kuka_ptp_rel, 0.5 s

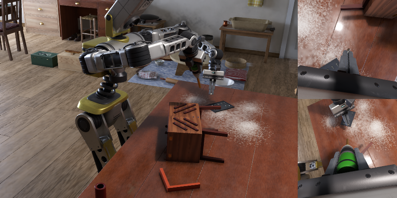R joints 109 15 -92 94 -64 57 -13, 400 120 333, 0 57 -82, 100 0 0, 37. L joints 95 78 -108 103 -75 64 -54, 416 335 140, 10 -35 -93, -96 -29 1, 2. Torso joints 404. Base. Camera 987 -1352 885, -45 79 -41, 86 50 2

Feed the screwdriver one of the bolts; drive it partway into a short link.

R: PTP_REL {A1 -0.81, A2 -0.62, A3 -0.44, A4 0.20, A5 -0.92, A6 -1.57, A7 0.50}
R: GRIP(0.0)
L: PTP_REL {A1 -5.46, A2 -0.61, A3 5.95, A4 -0.09, A5 25.46, A6 -1.46, A7 -23.12}
L: GRIP(0.0)
